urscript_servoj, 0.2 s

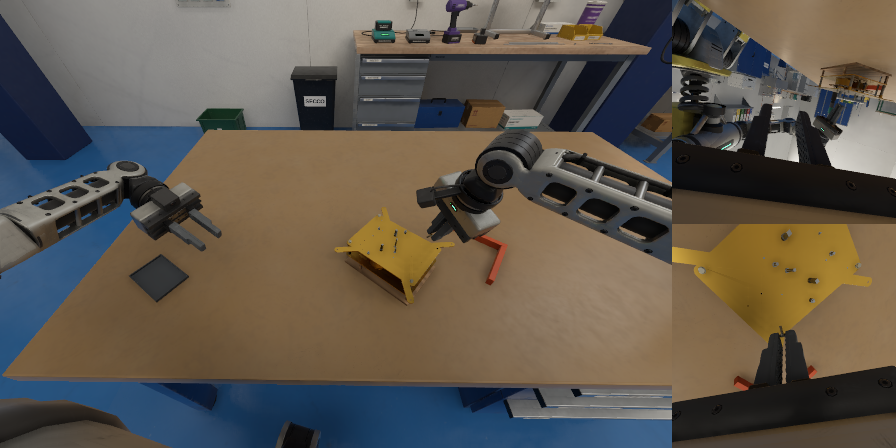R joints 75 34 -80 95 71 -78 -67, 509 -96 126, 23 17 -96, 76 58 29, 6. L joints 38 63 -45 64 139 -106 71, 376 338 139, -26 -91 -32, 96 -28 0, 28. Torso joints 386. Base. Head 14 45. Camera 119 19 502, 69 17 -71, 24 -97 0
servoj([1.3074, 0.5895, -1.3920, 1.6634, 1.2377, -1.3527, -1.1670]) # right
rq_move(241) # right
servoj([0.6675, 1.0927, -0.7840, 1.1139, 2.4211, -1.8556, 1.2399]) # left
rq_move(190) # left
set_torso([0.386])
set_base([0.000, 0.000, 0.0000])
set_head([0.2391, 0.7858])

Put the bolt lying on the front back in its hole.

servoj([1.2879, 0.6463, -1.4038, 1.7519, 1.1514, -1.2676, -1.2406]) # right
rq_move(255) # right
servoj([0.6673, 1.0930, -0.7839, 1.1150, 2.4211, -1.8550, 1.2403]) # left
set_base([0.000, 0.000, 0.0001])
